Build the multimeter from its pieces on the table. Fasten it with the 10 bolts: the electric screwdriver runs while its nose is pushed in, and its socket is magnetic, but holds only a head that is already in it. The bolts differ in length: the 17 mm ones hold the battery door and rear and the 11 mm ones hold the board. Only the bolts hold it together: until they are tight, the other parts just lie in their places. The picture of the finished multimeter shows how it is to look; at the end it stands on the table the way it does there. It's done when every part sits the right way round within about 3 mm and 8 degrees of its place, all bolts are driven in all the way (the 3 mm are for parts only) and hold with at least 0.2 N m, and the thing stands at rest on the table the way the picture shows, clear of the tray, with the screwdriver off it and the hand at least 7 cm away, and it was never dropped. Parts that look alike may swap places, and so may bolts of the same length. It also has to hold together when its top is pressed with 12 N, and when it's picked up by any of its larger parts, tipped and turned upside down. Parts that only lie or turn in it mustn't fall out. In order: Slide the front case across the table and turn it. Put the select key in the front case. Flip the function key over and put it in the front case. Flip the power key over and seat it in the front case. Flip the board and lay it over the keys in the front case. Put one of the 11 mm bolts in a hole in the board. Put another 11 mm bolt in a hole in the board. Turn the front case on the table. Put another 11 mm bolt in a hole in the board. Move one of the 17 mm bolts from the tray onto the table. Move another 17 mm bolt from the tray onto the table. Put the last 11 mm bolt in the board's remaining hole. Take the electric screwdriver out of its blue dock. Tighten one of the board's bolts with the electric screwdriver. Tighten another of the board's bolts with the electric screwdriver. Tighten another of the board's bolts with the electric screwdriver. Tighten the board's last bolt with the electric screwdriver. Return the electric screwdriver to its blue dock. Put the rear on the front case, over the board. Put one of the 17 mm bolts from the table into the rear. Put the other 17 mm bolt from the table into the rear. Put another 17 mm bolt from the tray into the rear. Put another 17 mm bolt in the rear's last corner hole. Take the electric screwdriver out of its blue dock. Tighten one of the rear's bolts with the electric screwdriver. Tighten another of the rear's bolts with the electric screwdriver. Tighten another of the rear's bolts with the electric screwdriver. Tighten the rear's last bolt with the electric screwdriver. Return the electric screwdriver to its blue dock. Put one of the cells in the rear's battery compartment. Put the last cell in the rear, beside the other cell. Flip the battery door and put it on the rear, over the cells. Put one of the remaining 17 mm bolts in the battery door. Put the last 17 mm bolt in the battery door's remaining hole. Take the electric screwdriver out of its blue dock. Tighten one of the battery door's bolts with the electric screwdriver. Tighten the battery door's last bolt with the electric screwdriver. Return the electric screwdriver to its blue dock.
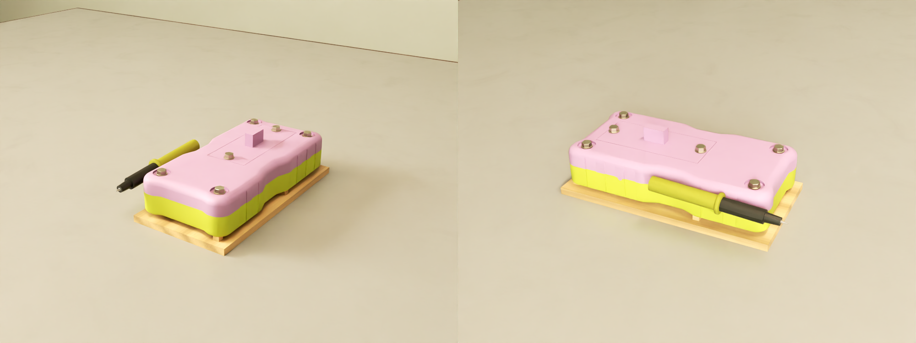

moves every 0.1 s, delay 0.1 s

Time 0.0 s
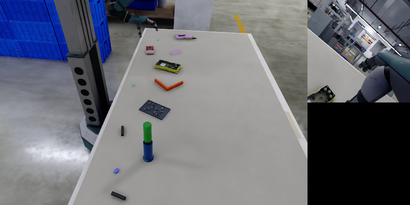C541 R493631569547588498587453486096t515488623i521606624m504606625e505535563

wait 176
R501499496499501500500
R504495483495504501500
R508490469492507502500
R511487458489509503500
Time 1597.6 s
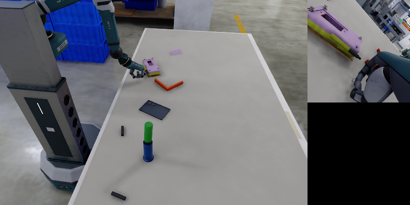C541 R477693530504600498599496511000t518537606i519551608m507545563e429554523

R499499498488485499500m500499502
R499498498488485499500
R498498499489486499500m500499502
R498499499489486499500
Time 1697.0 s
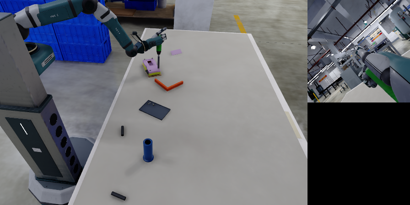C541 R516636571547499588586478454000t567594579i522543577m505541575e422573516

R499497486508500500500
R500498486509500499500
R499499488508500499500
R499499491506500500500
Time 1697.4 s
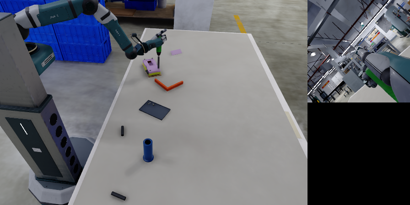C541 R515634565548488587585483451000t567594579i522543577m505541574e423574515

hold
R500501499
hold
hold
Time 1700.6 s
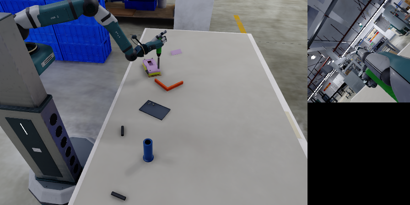C541 R515635563548485586585485450000t567594579i522543577m505541574e423576514

hold
hold
R500504500
hold
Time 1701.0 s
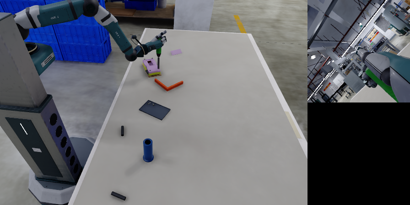C541 R515635563548485586585485450000t567594579i522543577m505541574e423576514

R500505499
hold
R500505500
hold
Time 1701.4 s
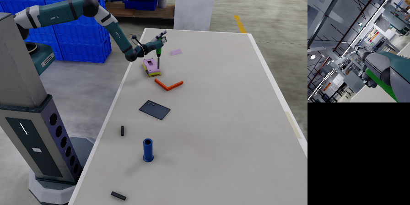C541 R515636563548485586585485450000t567594579i522543577m505541574e423576514

R500505500
hold
R500505500
R500505500
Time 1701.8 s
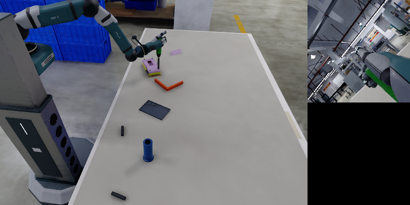C541 R515636563548485586585485450000t567594579i522543577m505541574e423576514

R500506500
hold
R499506499
hold
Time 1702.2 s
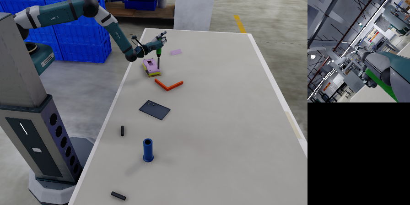C541 R515636563548485587585485450000t568594579i522543577m505541574e423577514

R500506499
R501507500
hold
hold
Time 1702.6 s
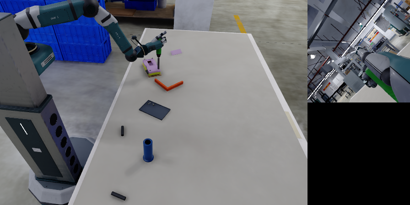C541 R515636563548485587585485450000t568594579i522543577m505541574e424577514

R500507499
hold
hold
hold
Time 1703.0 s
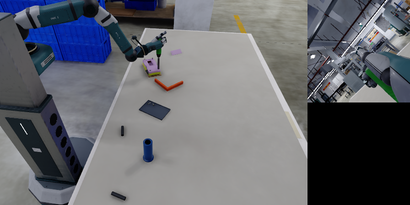C541 R515637564548486587585485450000t568594579i522543577m505541574e423577514

hold
hold
hold
hold
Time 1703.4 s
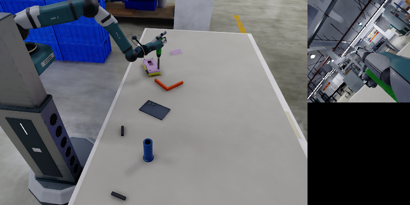C541 R515637563548486587585485450000t568594579i522543577m505541574e424577514

hold
hold
hold
hold
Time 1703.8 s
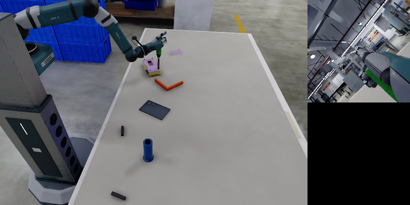C541 R515637563548486587585485450000t568594579i522543577m505541574e424577514

hold
hold
hold
hold
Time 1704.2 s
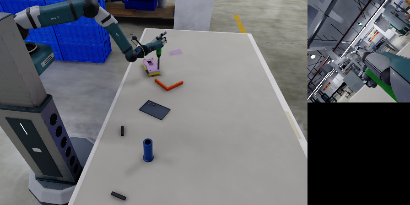C541 R515637563548485587585485450000t568594579i522543577m505541574e424577514

Ri500500493m501502492
R500505498m501502492
Ri500501493
R502506495i501500493m500502492
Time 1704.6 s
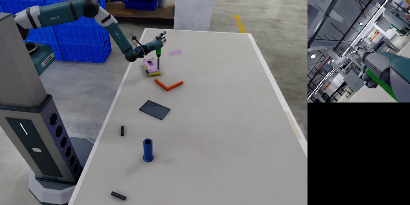C541 R515637564548486587586484451000t568594579i521541575m505539573e423577515

hold
hold
hold
hold
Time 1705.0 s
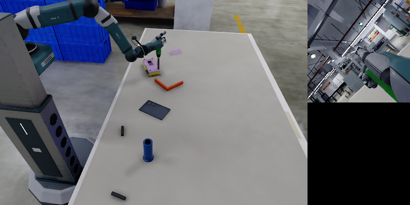C541 R515637564548486587585484450000t568594580i522541575m505539573e423577514

hold
hold
hold
hold
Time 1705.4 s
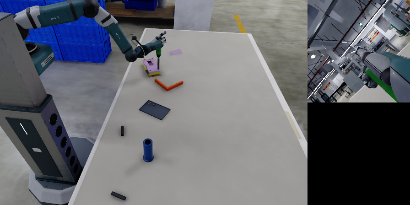C541 R515637564548486587585484450000t568594580i522541575m505539573e424577514

hold
hold
hold
hold
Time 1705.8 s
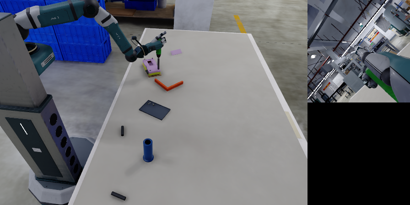C541 R515637564548486587585484450000t568594580i522541575m505539573e424577514

hold
hold
hold
hold
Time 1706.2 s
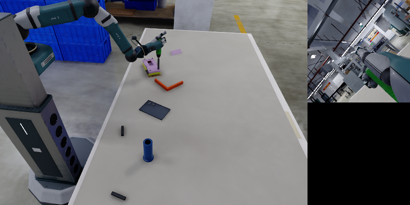C541 R515637564548486587585484450000t568594580i522541575m505539573e424577514

R500505498
R500502498
R499501504499500499500
R496503513494499497500
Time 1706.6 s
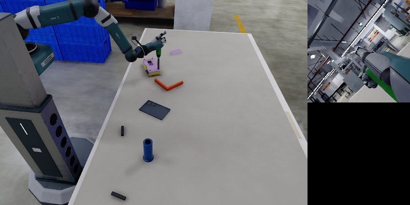C541 R515637564548486587585484450000t568594580i522541575m505539573e424577514

R493507522488499496500
R491511527485499495500
R491513528484499495500
R491516528483499496500
